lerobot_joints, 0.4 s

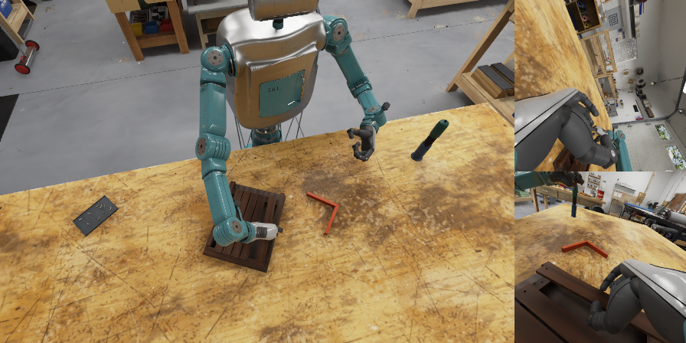R joints 70 26 -32 30 81 -89 -56, 584 -281 58, -36 21 -91, 57 82 -4, 13, tips 17 27 107, 17 66 108, 7 45 63. L joints 26 32 -23 111 97 -30 67, 515 66 261, -2 -94 35, -91 17 38, 26, tips 16 -19 106, 16 -75 108, 7 -44 74. Torso joints 253. Base. Camera 893 -436 961, -50 21 -84, 42 91 -3
{"right_j1.pos": 70.4, "right_j2.pos": 25.8, "right_j3.pos": -31.8, "right_j4.pos": 29.9, "right_j5.pos": 81.4, "right_j6.pos": -89.3, "right_j7.pos": -56.3, "right_grip.pos": 14, "right_thumb_x.pos": 17.3, "right_thumb_y.pos": 27.5, "right_thumb_z.pos": 106.8, "right_index_x.pos": 17.3, "right_index_y.pos": 65.9, "right_index_z.pos": 107.8, "right_middle_x.pos": 6.6, "right_middle_y.pos": 45.1, "right_middle_z.pos": 63.0, "left_j1.pos": 26.0, "left_j2.pos": 31.7, "left_j3.pos": -23.3, "left_j4.pos": 110.6, "left_j5.pos": 97.2, "left_j6.pos": -30.3, "left_j7.pos": 66.8, "left_grip.pos": 27, "left_thumb_x.pos": 16.4, "left_thumb_y.pos": -18.6, "left_thumb_z.pos": 106.4, "left_index_x.pos": 16.4, "left_index_y.pos": -75.3, "left_index_z.pos": 107.9, "left_middle_x.pos": 6.6, "left_middle_y.pos": -43.8, "left_middle_z.pos": 74.1, "t1.pos": 253.4, "forward.pos": 0.0, "left.pos": 0.0, "turn_left.pos": 0.0}

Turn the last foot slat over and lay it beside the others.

{"right_j1.pos": 70.4, "right_j2.pos": 25.8, "right_j3.pos": -31.8, "right_j4.pos": 29.9, "right_j5.pos": 81.4, "right_j6.pos": -89.3, "right_j7.pos": -56.3, "right_grip.pos": 0, "right_thumb_x.pos": 16.9, "right_thumb_y.pos": 33.8, "right_thumb_z.pos": 103.9, "right_index_x.pos": 18.1, "right_index_y.pos": 59.7, "right_index_z.pos": 105.4, "right_middle_x.pos": 6.6, "right_middle_y.pos": 44.7, "right_middle_z.pos": 63.0, "left_j1.pos": 26.0, "left_j2.pos": 31.7, "left_j3.pos": -23.3, "left_j4.pos": 110.6, "left_j5.pos": 97.2, "left_j6.pos": -30.3, "left_j7.pos": 66.8, "left_grip.pos": 27, "left_thumb_x.pos": 16.6, "left_thumb_y.pos": -19.3, "left_thumb_z.pos": 107.1, "left_index_x.pos": 16.4, "left_index_y.pos": -74.8, "left_index_z.pos": 107.9, "left_middle_x.pos": 6.6, "left_middle_y.pos": -43.6, "left_middle_z.pos": 73.7, "t1.pos": 253.4, "forward.pos": 0.0, "left.pos": 0.2, "turn_left.pos": 0.0}
